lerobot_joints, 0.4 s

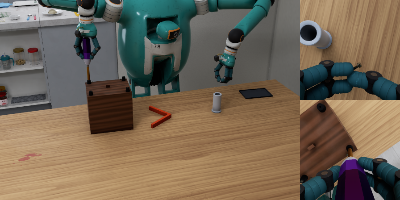R joints 78 104 -57 117 -72 96 -21, 341 -406 1077, -2 -5 -100, -56 -83 5, 21, tips 0 -19 145, 12 18 146, -12 20 146. L joints 80 82 -90 125 -87 52 -113, 352 220 877, 1 -29 -96, -98 -18 5, 0, tips 0 5 129, 12 -4 130, -12 -4 130. Torso joints 484. Base. Camera 1937 -558 1650, -86 23 -45, 26 96 -1
{"right_j1.pos": 78.1, "right_j2.pos": 103.5, "right_j3.pos": -57.0, "right_j4.pos": 117.0, "right_j5.pos": -72.3, "right_j6.pos": 95.6, "right_j7.pos": -21.3, "right_grip.pos": 16, "right_thumb_x.pos": 0.0, "right_thumb_y.pos": -18.6, "right_thumb_z.pos": 144.7, "right_index_x.pos": 11.5, "right_index_y.pos": 18.2, "right_index_z.pos": 145.8, "right_middle_x.pos": -11.5, "right_middle_y.pos": 20.3, "right_middle_z.pos": 146.1, "left_j1.pos": 79.7, "left_j2.pos": 81.7, "left_j3.pos": -89.6, "left_j4.pos": 124.8, "left_j5.pos": -87.1, "left_j6.pos": 51.6, "left_j7.pos": -112.9, "left_grip.pos": 0, "left_thumb_x.pos": 0.0, "left_thumb_y.pos": 5.3, "left_thumb_z.pos": 128.5, "left_index_x.pos": 11.5, "left_index_y.pos": -4.4, "left_index_z.pos": 129.7, "left_middle_x.pos": -11.5, "left_middle_y.pos": -3.8, "left_middle_z.pos": 129.7, "t1.pos": 483.6, "forward.pos": 0.0, "left.pos": 0.0, "turn_left.pos": 0.0}

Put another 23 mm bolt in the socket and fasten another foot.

{"right_j1.pos": 77.8, "right_j2.pos": 103.8, "right_j3.pos": -57.1, "right_j4.pos": 117.2, "right_j5.pos": -72.3, "right_j6.pos": 95.0, "right_j7.pos": -21.5, "right_grip.pos": 5, "right_thumb_x.pos": 0.0, "right_thumb_y.pos": 8.3, "right_thumb_z.pos": 130.8, "right_index_x.pos": 11.5, "right_index_y.pos": -2.1, "right_index_z.pos": 137.7, "right_middle_x.pos": -11.5, "right_middle_y.pos": -1.9, "right_middle_z.pos": 137.1, "left_j1.pos": 84.5, "left_j2.pos": 71.4, "left_j3.pos": -86.5, "left_j4.pos": 123.7, "left_j5.pos": -85.5, "left_j6.pos": 50.1, "left_j7.pos": -94.0, "left_grip.pos": 0, "left_thumb_x.pos": 0.0, "left_thumb_y.pos": 3.6, "left_thumb_z.pos": 127.5, "left_index_x.pos": 11.5, "left_index_y.pos": -2.6, "left_index_z.pos": 128.7, "left_middle_x.pos": -11.5, "left_middle_y.pos": -2.3, "left_middle_z.pos": 129.2, "t1.pos": 481.5, "forward.pos": 0.0, "left.pos": 0.0, "turn_left.pos": 0.0}
